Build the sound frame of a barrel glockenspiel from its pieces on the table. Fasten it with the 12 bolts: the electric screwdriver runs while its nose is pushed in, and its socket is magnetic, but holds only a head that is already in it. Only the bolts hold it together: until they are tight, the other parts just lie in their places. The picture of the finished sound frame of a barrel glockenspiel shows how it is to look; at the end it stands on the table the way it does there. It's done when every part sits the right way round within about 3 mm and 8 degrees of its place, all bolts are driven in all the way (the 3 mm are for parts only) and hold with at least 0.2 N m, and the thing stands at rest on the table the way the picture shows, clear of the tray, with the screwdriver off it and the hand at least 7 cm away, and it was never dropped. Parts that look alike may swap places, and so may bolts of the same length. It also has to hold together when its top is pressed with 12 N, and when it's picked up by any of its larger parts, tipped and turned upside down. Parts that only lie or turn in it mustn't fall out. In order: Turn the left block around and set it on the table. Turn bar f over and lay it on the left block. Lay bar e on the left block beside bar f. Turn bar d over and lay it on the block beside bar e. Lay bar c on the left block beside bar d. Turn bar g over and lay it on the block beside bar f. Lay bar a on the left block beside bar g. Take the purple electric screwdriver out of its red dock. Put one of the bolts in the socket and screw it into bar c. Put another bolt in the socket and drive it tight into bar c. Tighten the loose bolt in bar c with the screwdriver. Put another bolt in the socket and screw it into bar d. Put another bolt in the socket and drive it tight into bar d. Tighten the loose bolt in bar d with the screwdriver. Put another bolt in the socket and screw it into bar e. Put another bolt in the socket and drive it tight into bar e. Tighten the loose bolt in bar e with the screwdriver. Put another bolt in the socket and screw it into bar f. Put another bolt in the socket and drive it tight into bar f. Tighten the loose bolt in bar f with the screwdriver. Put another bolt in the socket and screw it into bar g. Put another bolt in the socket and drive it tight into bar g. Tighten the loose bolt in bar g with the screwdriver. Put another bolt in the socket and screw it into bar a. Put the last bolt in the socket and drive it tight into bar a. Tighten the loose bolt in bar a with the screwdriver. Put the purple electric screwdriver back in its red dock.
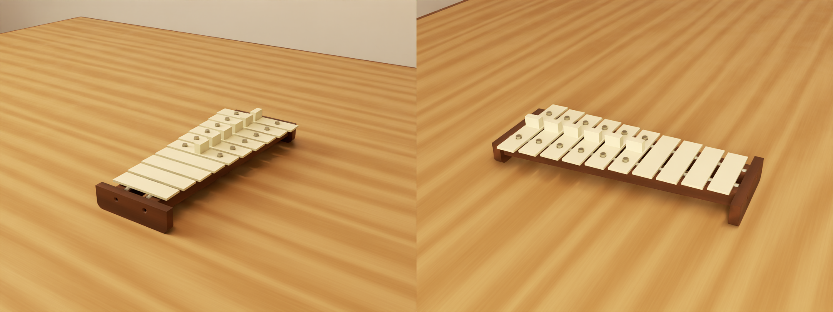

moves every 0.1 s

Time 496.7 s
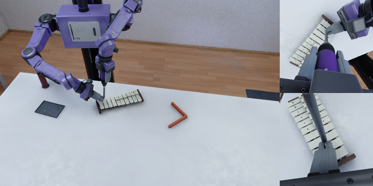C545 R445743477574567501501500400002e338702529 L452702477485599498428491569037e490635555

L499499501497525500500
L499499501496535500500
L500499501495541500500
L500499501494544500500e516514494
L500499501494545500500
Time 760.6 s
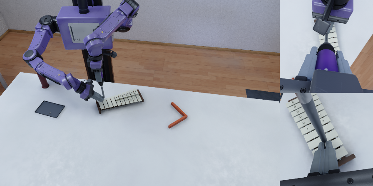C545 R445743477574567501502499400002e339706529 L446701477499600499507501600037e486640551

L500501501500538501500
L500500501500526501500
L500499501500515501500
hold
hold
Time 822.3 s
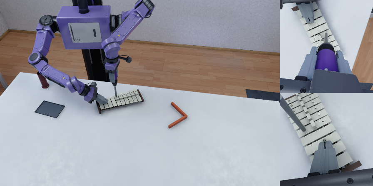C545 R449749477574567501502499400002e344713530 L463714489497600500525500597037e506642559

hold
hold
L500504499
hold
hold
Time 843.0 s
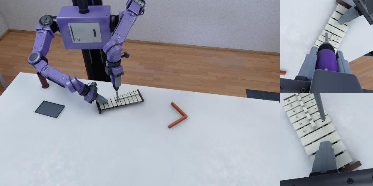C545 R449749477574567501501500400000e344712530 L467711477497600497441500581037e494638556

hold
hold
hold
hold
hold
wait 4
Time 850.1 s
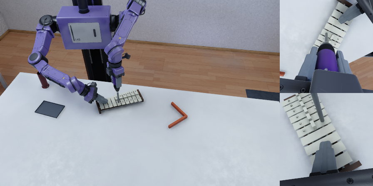C545 R449749477574567501502500400000e344712530 L467713478497600497441501581037e495638556

L496500498
L497500495
L501500495
L504501497
L504501501
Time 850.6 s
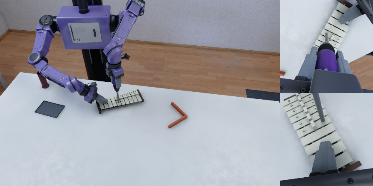C545 R449749477574567501502500400000e344712530 L467713477497600498441500581037e494639555

L502501503
L499501503
R500503500 L497501501
L497501499
L498501497
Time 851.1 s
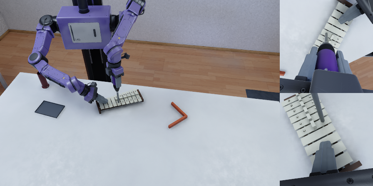C545 R449749477574567501502500400000e344712530 L467713478498600497441501581037e494638556

L501501497
L502501498
L502501500
L501501501
L500501500
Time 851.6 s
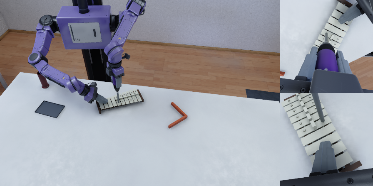C545 R449749477574567501502500400000e344712530 L467713478497600497441500581037e494638556

hold
L499501499
hold
hold
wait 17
L500502500
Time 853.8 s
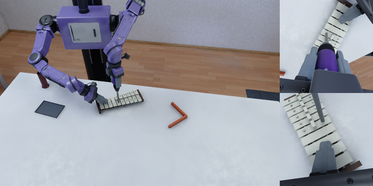C545 R449749477574567501502500400000e344712530 L467713478497600497441501581037e494638556

L500504500
L500506500
L500507499
hold
L501506499
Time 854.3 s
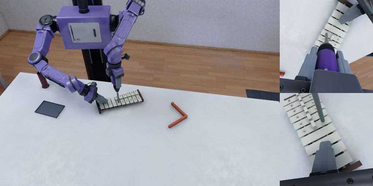C545 R449749478574567501501499400000e344712530 L467714478497600497441501581037e494638555

hold
hold
hold
L500505499
hold
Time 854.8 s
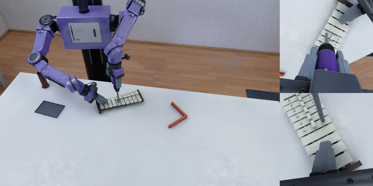C545 R449749478574567501501499400000e344712530 L467714478497600497441501581037e494638555

L500505499
hold
L501505499
hold
hold
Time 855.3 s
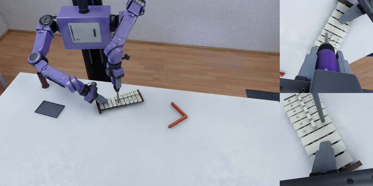C545 R449749478574567501501499400000e344712530 L467715478497600497441501581037e494638555

L500505499
hold
L500505499
hold
hold
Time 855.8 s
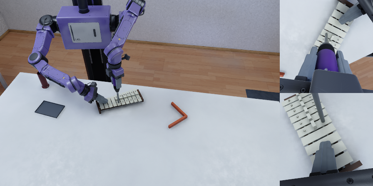C545 R449749478574567501502499400000e344712530 L467715478497600497441501581037e494638555

hold
hold
hold
hold
hold
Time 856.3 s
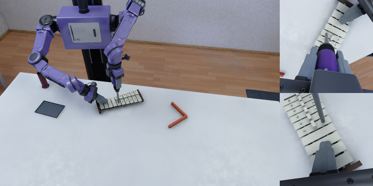C545 R449749478574567501502500400000e344712530 L467715478497600497441501581037e494638555

hold
hold
hold
hold
hold
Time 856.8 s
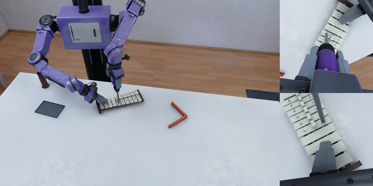C545 R449749478574567501502500400000e344712530 L467715478497600497441501581037e494638555

hold
L500502500
L500500500
L500499500
L500498499
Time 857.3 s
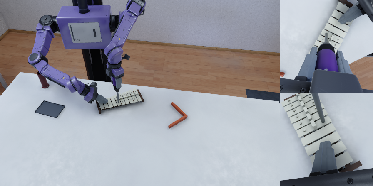C545 R449749478574567501502500400000e344712530 L467714478497600497441501581037e494638556

Le503502499
hold
L500500500
hold
hold
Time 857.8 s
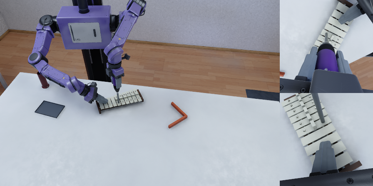C545 R449749477574567501502500400000e344712530 L467714478497600497441501581037e495639555

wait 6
L500499500
L500495499
L500490499
L500485500
L498483503
L496487510
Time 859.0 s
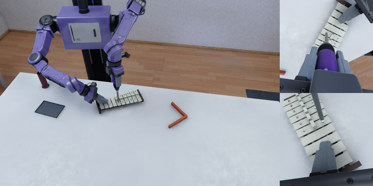C545 R449749477574567501502500400000e344712530 L467711478497600497441500581037e495638556

L494492517
L491497526
L490499530
L491502525
L494505517
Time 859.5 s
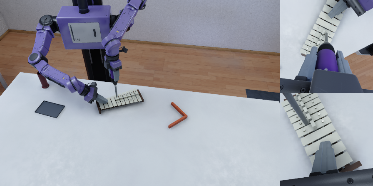C545 R449749477574567501502500400000e344712530 L464709487497600497441501581037e496633563

L497508508
L499509503
L500507501
L500505500
L500504500
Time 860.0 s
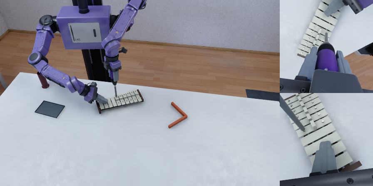C545 R449749477574567501502500400000e344712530 L463712489497600497441500581037e496633564

L500503499
L502502499
L502501500
L501500502
L499500503
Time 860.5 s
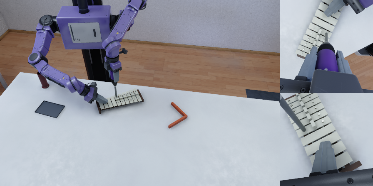C545 R449749477574567501502500400000e344712530 L463713489496600497441500581037e497633564

L497500501
L496501499
L498501497
L501501497
L503501499
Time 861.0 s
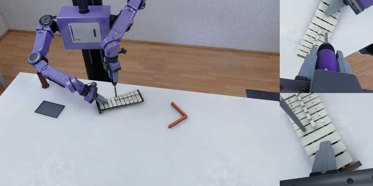C545 R449749477574567501502500400000e344712530 L463713489498600498441501581037e496633563

L503501501
L502501502
L500501502
L498501500
L497501498
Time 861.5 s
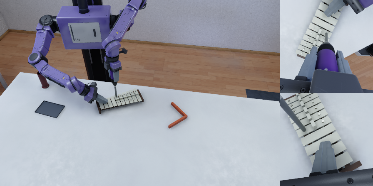C545 R449749477574567501502500400000e344712530 L463713490497600496441501581037e497633564

L498500497
L500500497
L501500499
L501500500
Le505502500
